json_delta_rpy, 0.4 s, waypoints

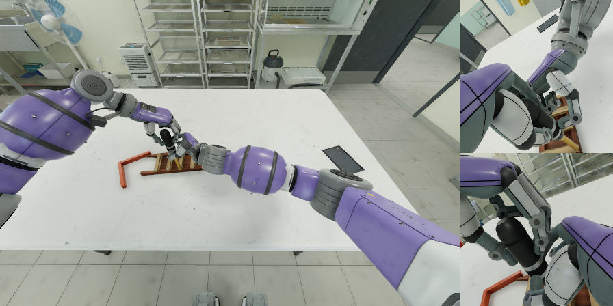R 521 212 900, 1 87 -49, 100 -1 0, 14, tips 16 27 105, 19 68 108, 6 45 62, -10 43 56. L 525 203 944, 1 -4 -100, -34 94 -4, 22, tips 18 -24 124, 23 -62 125, 7 -60 125, -10 -43 56. Base. Head 0 50. Camera 163 0 1308, 64 0 -77, 0 -100 0

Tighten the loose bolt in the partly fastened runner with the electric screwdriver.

{"right": {"position": {"x": 3.4, "y": -1.0, "z": -0.9}, "rotation": {"roll": -0.2, "pitch": 0.2, "yaw": -0.5}, "grip": 0.00, "thumb": {"thumb_x": 3.0, "thumb_y": 19.0, "thumb_z": -7.0}, "index": {"index_x": 2.2, "index_y": -17.8, "index_z": -10.0}, "middle": {"middle_x": 0.0, "middle_y": 0.0, "middle_z": -0.1}, "ring": {"ring_x": 0.0, "ring_y": 0.0, "ring_z": -0.1}}, "left": {"position": {"x": -1.1, "y": -1.1, "z": 3.0}, "rotation": {"roll": -0.2, "pitch": 0.2, "yaw": -0.3}, "grip": 0.07, "thumb": {"thumb_x": -2.0, "thumb_y": -24.0, "thumb_z": -7.0}, "index": {"index_x": -0.4, "index_y": 9.7, "index_z": -2.7}, "middle": {"middle_x": -0.6, "middle_y": 8.5, "middle_z": -3.8}, "ring": {"ring_x": 0.0, "ring_y": -0.1, "ring_z": 0.0}}}
